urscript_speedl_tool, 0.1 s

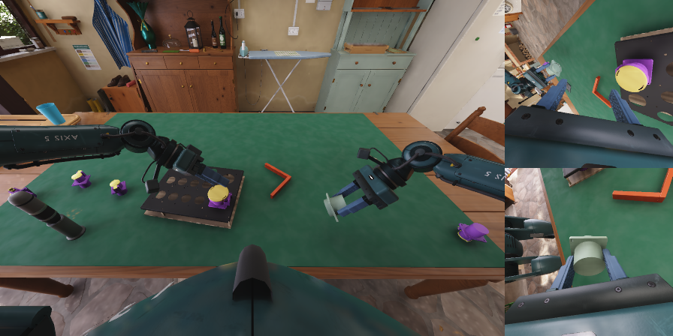R 251 408 272, -62 78 -7, 16 21 96, 50. L -96 348 308, 74 68 -2, -54 60 59, 79. Base. Head 0 44. Camera 531, 0 70 72, 100 0 0

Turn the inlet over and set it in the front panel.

speedl(in_tool([0.206, -0.020, 0.129, -0.05, 0.85, -0.51]), a=5) # right
rq_move(162) # right
speedl(in_tool([0.004, -0.045, -0.011, 0.53, -0.27, -0.82]), a=5) # left
rq_move(72) # left
set_base([0.000, 0.000, 0.00])
set_head([0.00, 0.00])
